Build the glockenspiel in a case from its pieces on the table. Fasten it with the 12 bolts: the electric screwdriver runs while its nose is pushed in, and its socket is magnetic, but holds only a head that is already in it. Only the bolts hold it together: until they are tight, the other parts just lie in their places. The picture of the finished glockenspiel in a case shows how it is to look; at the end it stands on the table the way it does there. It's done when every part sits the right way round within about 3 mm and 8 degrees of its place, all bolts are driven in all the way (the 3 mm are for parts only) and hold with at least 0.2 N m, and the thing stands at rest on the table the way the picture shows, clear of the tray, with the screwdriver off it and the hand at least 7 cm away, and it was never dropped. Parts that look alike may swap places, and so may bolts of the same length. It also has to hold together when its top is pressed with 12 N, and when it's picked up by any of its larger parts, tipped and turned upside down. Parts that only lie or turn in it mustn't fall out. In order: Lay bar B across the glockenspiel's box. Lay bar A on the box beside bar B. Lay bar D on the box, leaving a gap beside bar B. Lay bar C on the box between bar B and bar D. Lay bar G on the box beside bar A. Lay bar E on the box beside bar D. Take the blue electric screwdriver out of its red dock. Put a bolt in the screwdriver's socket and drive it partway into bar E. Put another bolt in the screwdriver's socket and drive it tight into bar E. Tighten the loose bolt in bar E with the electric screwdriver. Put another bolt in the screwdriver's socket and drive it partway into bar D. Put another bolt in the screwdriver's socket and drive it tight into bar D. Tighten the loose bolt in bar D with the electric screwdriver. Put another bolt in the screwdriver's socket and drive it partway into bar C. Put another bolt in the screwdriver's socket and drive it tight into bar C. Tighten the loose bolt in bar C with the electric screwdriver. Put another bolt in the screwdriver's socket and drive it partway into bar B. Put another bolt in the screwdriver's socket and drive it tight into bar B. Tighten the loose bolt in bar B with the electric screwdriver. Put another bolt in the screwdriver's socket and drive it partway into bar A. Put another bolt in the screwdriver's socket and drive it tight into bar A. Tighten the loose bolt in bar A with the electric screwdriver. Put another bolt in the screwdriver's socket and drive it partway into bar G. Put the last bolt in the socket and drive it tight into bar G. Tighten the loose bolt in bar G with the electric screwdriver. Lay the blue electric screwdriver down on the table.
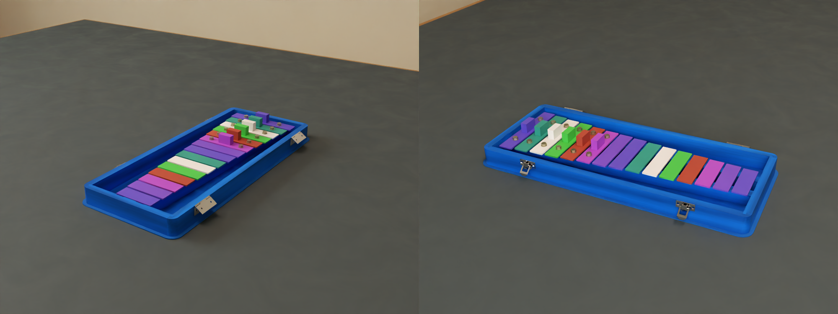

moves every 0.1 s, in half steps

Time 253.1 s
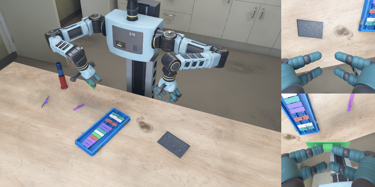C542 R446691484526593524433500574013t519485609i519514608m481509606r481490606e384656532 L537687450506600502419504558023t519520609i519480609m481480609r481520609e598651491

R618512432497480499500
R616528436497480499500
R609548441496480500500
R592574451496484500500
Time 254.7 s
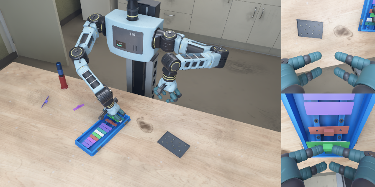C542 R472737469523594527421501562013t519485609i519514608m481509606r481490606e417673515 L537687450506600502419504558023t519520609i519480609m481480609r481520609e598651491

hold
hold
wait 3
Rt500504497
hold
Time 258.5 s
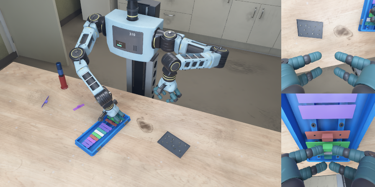C542 R471741469524594526422502563013t519485608i519514608m481509606r481490606e417675516 L537687450506600502419504558023t519520609i519480609m481480609r481520609e598651491

hold
hold
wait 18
R499500503
R499502503
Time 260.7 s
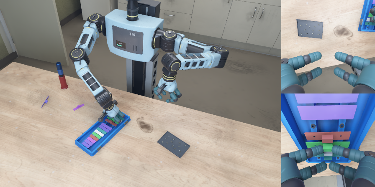C542 R471742469524594526422502563013t519485608i519514608m481509606r481490606e418675516 L537687450506600502419504558023t519520609i519480609m481480609r481520609e598651491

hold
R499502503
R499502503
hold
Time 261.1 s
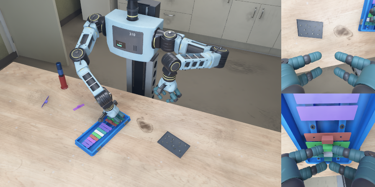C542 R471742469524594526422502563013t519485608i519514608m481509606r481490606e418675516 L537687450506600502419504558023t519520609i519480609m481480609r481520609e598651491

hold
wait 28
Ri500496498
Rt500501499i500499499
Rt500499500i500501500m500501500r500499500
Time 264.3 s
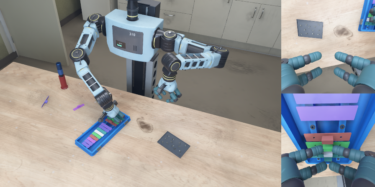C542 R471742469524594526422502563014t519485608i519515608m481509606r481490606e418675516 L537687450506600502419504558023t519520609i519480609m481480609r481520609e598651491

Rt500497500i500503500m500503500r500497500
Rt500495500i500504500m500505500r500495500
hold
Rt500499500m500506501r500495501
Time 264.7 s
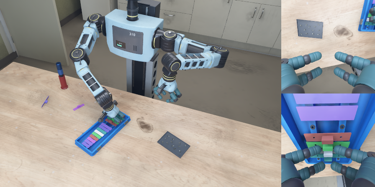C542 R471742469524594526422502563022t519480608i519518608m481513606r481486606e418675516 L537687450506600502419504558023t519520609i519480609m481480609r481520609e598651491

Rt500500501m500506502r500495502
Ri500501501m500505503r500495503
Rm500504502
hold
hold
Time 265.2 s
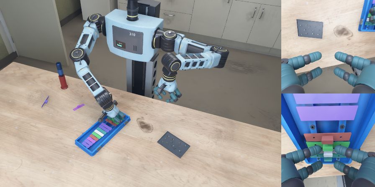C542 R471742469524594526422502563023t519480609i519520609m481520609r481481609e418675516 L537687450506600502419504558023t519520609i519480609m481480609r481520609e598651491

Rm500501501
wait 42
R500490504
R500470504
R487450506500504500500t500497500i500504500m500503500r500496501
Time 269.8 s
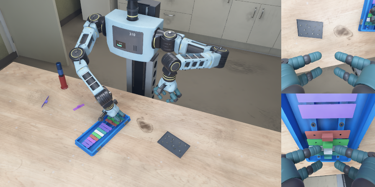C542 R471740470524594526422502563023t519480609i519520609m481520609r481480609e417675516 L537687450506600502419504558023t519520609i519480609m481480609r481520609e598651491

R457442516498512501500e438470513
R421446525496522502500i500503500r500497500
R391464537497530503500
R374482543495534504500
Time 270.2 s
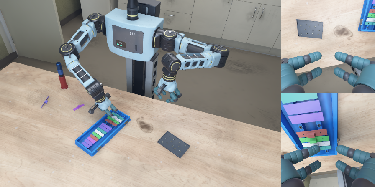C542 R459732473525595521431503572029t519477609i519523609m481523609r481477609e403670520 L537687450506600502419504558023t519520609i519480609m481480609r481520609e598651491

R369494545498538505500
R369498545498538505500
R367498546498538505500
R364500545499538507500
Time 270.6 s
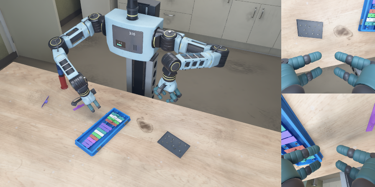C542 R438732479526596513448503585029t519477609i519523609m481523609r481477609e385669534 L537687450506600502419504558023t519520609i519480609m481480609r481520609e599651491

R364500545497538508500
R364500545497538508500
R367500546499538507500
R367500546499536507500
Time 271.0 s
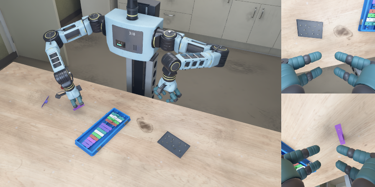C542 R416732485524597505468503595029t519477609i519523609m481523609r481477609e374667549 L537687450506600502419504558023t519520609i519480609m481480609r481520609e599651491

R369500545500538509500
R368500543500538509500
R368498543500538509500
R368498543500536509500
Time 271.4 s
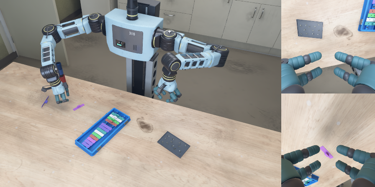C542 R394732491521598500489503599029t519477609i519523609m481523609r481477609e368664563 L537687450506600502419504558023t519520609i519480609m481480609r481520609e599651491

R369498545500536509500
R371502544502536508500
R372508543502536508500
R389520536502532508500
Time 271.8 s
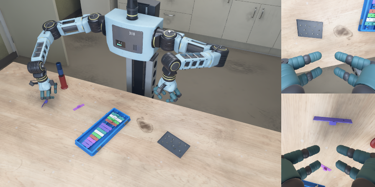C542 R372733497516599496509502600029t519477609i519523609m481523609r481477609e367662572 L537687450506600502419504558023t519520609i519480609m481480609r481520609e599651491

R425536524501522506500
R460544514
R485534507e501504493
hold
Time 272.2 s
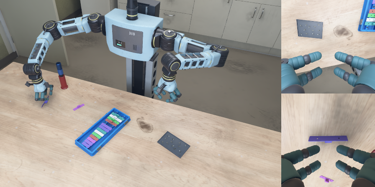C542 R365739499514599496516502599029t519477609i519523609m481523609r481477609e367663574 L537687450506600502419504558023t519520609i519480609m481480609r481520609e599651491

hold
hold
hold
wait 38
R512508501
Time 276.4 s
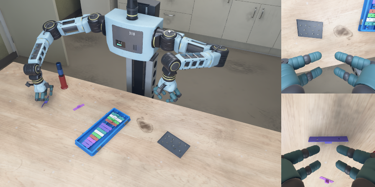C542 R365740499514599496516502599029t519477609i519523609m481523609r481477609e367663573 L537687450506600502419504558023t519520609i519480609m481480609r481520609e599651491

R524522500
R526534499
R518540501
R503532501
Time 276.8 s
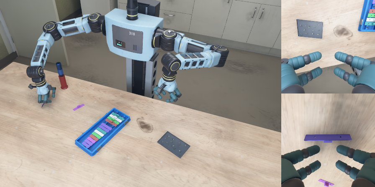C542 R368744499514599496516502599029t519477609i519523609m481523609r481477609e367665572 L537687450506600502419504558023t519520609i519480609m481480609r481520609e599651491

R488520503
R480508505
R478500506
R478498504
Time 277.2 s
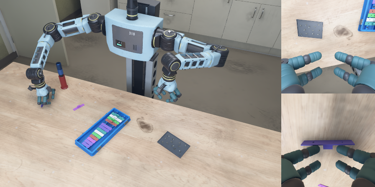C542 R366747499514599496516502599029t519477609i519523609m481523609r481477609e367666572 L537687450506600502419504558023t519520609i519480609m481480609r481520609e599651491

R478498504
R482498504
hold
hold
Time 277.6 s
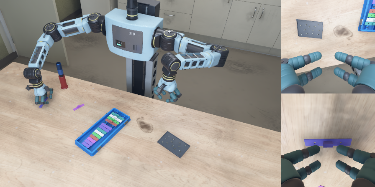C542 R363747500514599496516502599029t519477609i519523609m481523609r481477609e367666572 L537687450506600502419504558023t519520609i519480609m481480609r481520609e599651491

hold
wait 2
Re503518503
hold
hold
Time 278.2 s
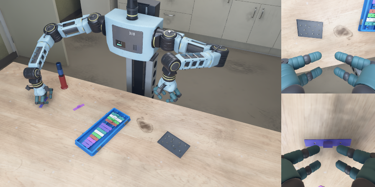C542 R363747500514599496516502599029t519477609i519523609m481523609r481477609e367667572 L537687450506600502419504558023t519520609i519480609m481480609r481520609e599651491

hold
hold
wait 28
Rt500502500i500497500m500497500r500502500
R498506501t500502499i500497499m500497499r500502499
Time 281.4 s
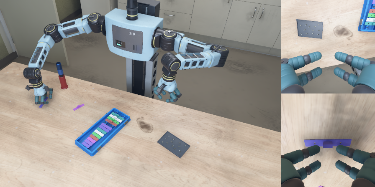C542 R363747500514599496516502599027t519478609i519522609m481522609r481478609e368668572 L537687450506600502419504558023t519520609i519480609m481480609r481520609e599651491

R496514502t500504498i500495498m500495498r500505498
R496516502t500505498i500494497m500494497r500507497
Rt500504498i500494497m500494497r500507497
Rt500504499i500495498m500495498r500505498
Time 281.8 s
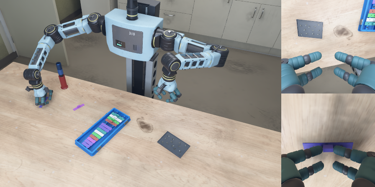C542 R362749500514599496516502599017t519483607i519516606m481516606r481484606e368669572 L537687450506600502419504558023t519520609i519480609m481480609r481520609e599651491

Rt500503499i500496499m500496499r500504499
Rt500503499i500496499m500497499
Ri500496499m500497500r500503500
Rt500503499i500496499
Rm500498500
Rt500504499i500495498r500501500
Rr500501500
Rm500499500
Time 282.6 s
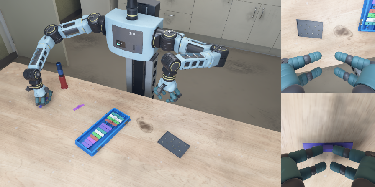C542 R362749500514599496516502599013t519485608i519514607m481510605r481490605e368669572 L537687450506600502419504558023t519520609i519480609m481480609r481520609e599651491

Rr500501500
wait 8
Re505522506
hold
hold
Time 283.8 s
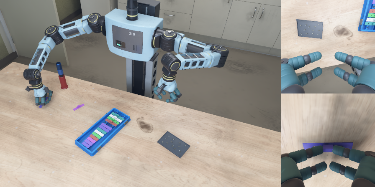C542 R362749500514599496516502599013t519485608i519514607m481510605r481490605e368671572 L537687450506600502419504558023t519520609i519480609m481480609r481520609e599651491

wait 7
Rt500502499i500497498
Rt500501500i500499500
Rt500498500i500502500m500502500r500498500
Rt500496500i500504500m500504500r500496500
Rt500496500i500504500m500504500r500496500
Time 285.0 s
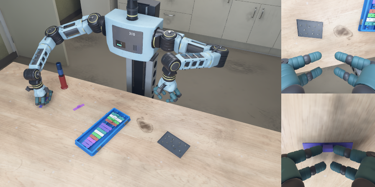C542 R362749500514599496516502599018t519483608i519517608m481512606r481488605e368671572 L537687450506600502419504558023t519520609i519480609m481480609r481520609e598651491

Rm500503500r500497500
Ri500501500
hold
Rt500499500
R501502502
Rt500503502i500497502m500498504r500502504
hold
R501504502t500504502i500497502
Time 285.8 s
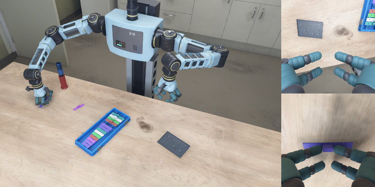C542 R362749500514599496516502599018t519483609i519517608m481513608r481487608e368671573 L537687450506600502419504558023t519520609i519480609m481480609r481520609e598651491

Rt500504501i500496501m500496501r500504501
Rt500499500i500500501m500495500r500505500
R499506503499500498500t500499500i500501500m500495500r500505500
Rm500495500r500505500
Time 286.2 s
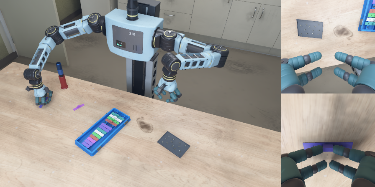C542 R362749500513599495516502599015t519484608i519515608m481509609r481491609e368671572 L537687450506600502419504558023t519520609i519480609m481480609r481520609e598651491

Ri500500501m500499500r500501500
Rt500501500i500497500m500498498r500502498
Rt500503499i500495498m500496496r500503496
Rt500504498i500494497m500495495r500505495
hold
Ri500494497m500496497r500504497
Rr500504498
R501502502
hold
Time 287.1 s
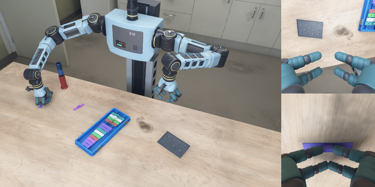C542 R362749500514599495516503599013t519485608i519514607m481506607r481494607e368671573 L537687450506600502419504558023t519520609i519480609m481480609r481520609e598651491

Re508524503
hold
hold
hold
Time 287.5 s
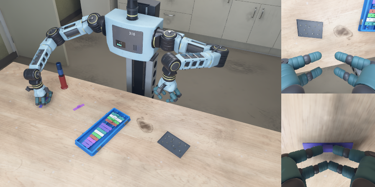C542 R362749500514599495516503599013t519485608i519514607m481506607r481494607e369674573 L537687450506600502419504558023t519520609i519480609m481480609r481520609e598651491

hold
hold
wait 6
R501488502
R502466504
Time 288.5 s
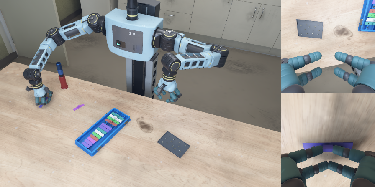C542 R362749500514599495516502599013t519485608i519514608m481506607r481494607e369674573 L537687450506600502419504558023t519520609i519480609m481480609r481520609e598651491

R507434501500498500500
R519408498500496500500
R547412492500488500500
R581434485500478500500
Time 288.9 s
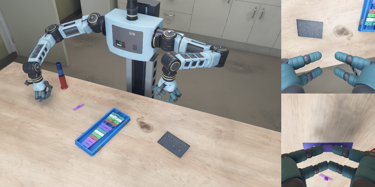C542 R366735499514599495513503599013t519485608i519514608m481506607r481494607e368670576 L537687450506600502419504558023t519520609i519480609m481480609r481520609e598651491

R607462479502472499500
R623482476502468499500
R630492475502468499500
R630498475502466499500
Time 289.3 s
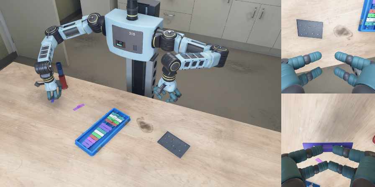C542 R386732495514599499495502600013t519485608i519514608m481506607r481494607e368671572 L537687450506600502419504558023t519520609i519480609m481480609r481520609e598651491

R630498477499466498500
R629498478499466498500
R629500480499468498500
R629502478500468500500
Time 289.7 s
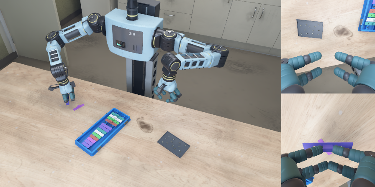C542 R407732492514599501476502597013t519485608i519514608m481506607r481494607e371675564 L537687450506600502419504558023t519520609i519480609m481480609r481520609e598651491

R629500478500468500500
R629500478500466500500
R629498478499466498500
R629500478499466498500
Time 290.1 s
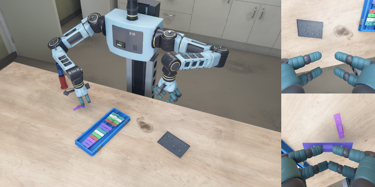C542 R429733489513599504458502591013t519485608i519514608m481506607r481494607e378679551 L537687450506600502419504558023t519520609i519480609m481480609r481520609e598651491

R627498479499468498500
R626498477500468500500
R628496476500468500500
R629498478500466500500
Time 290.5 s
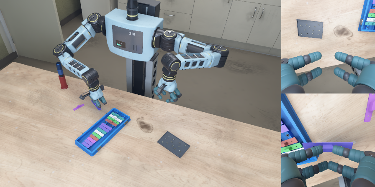C542 R449733485512599508441501581013t519485608i519514608m481506607r481494607e388682537 L537687450506600502419504558023t519520609i519480609m481480609r481520609e598651491

R629498478497466499500
R627498479497468499500
R625502480497468499500
R619508480499470498500
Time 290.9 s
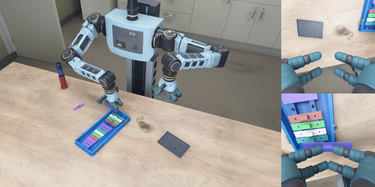C542 R470733482510599510427501568013t519485608i519514608m481506607r481494607e403682525 L537687450506600502419504558023t519520609i519480609m481480609r481520609e598651491

R592524484499476498500
R556538492
R523536498497494499500
R505522502
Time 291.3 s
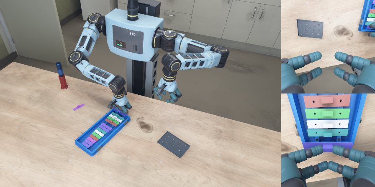C542 R480738480510599511422501562013t519485608i519514608m481506607r481494607e414683521 L537687450506600502419504558023t519520609i519480609m481480609r481520609e598651491

hold
hold
hold
hold
hold
